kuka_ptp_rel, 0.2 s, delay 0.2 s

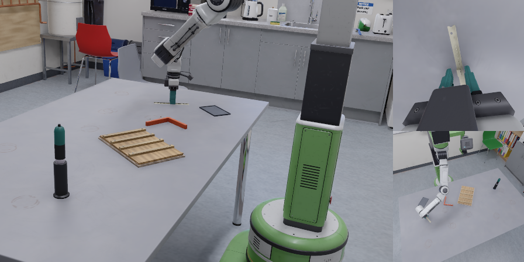R joints 12 46 71 57 -44 -79 -91, 681 -401 18, 0 -1 -100, 42 -91 1, 30. Torso joints 543. Base. Camera -178 1715 682, 30 -89 -34, -94 -34 7

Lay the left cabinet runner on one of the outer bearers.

PTP_REL {A1 -0.04, A2 -0.05, A3 0.02, A4 0.05, A5 0.03, A6 0.00, A7 -0.02}
GRIP(17.0)
